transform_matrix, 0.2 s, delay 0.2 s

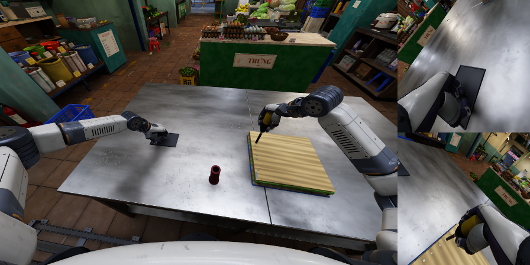R 540 -288 188, 0 7 -100, 97 26 1, 27, tips 15 24 124, 24 65 125, 5 67 125, -10 43 56, -22 42 51. L 597 215 7, -6 6 -100, -69 72 9, 3, tips 18 -34 106, 18 -60 108, 6 -44 74, -10 -40 66, -21 -39 60. Base. Head 0 48. Camera 129 0 599, 67 0 -74, 0 -100 0
right matrix: -0.261 0.965 -0.004 0.540 0.963 0.261 0.071 -0.288 0.070 0.015 -0.997 0.188; gripper: 0.027; thumb: 0.015 0.024 0.124; index: 0.024 0.065 0.125; middle: 0.005 0.067 0.125; ring: -0.010 0.043 0.056; little: -0.022 0.042 0.051
left matrix: -0.718 -0.693 -0.061 0.597 -0.696 0.715 0.064 0.215 -0.001 0.088 -0.996 0.007; gripper: 0.003; thumb: 0.018 -0.034 0.106; index: 0.018 -0.060 0.108; middle: 0.006 -0.044 0.074; ring: -0.010 -0.040 0.066; little: -0.021 -0.039 0.060
base: 0.000 0.000 0.000
head: 0.001 0.837

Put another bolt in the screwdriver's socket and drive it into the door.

right matrix: -0.261 0.965 -0.004 0.539 0.963 0.261 0.070 -0.288 0.069 0.015 -0.998 0.190; gripper: 0.012; thumb: 0.018 0.053 0.114; index: 0.022 0.053 0.122; middle: 0.005 0.054 0.120; ring: -0.010 0.044 0.056; little: -0.021 0.041 0.052
left matrix: -0.718 -0.693 -0.061 0.600 -0.696 0.715 0.065 0.221 -0.001 0.089 -0.996 0.006; gripper: 0.004; thumb: 0.018 -0.033 0.106; index: 0.017 -0.061 0.109
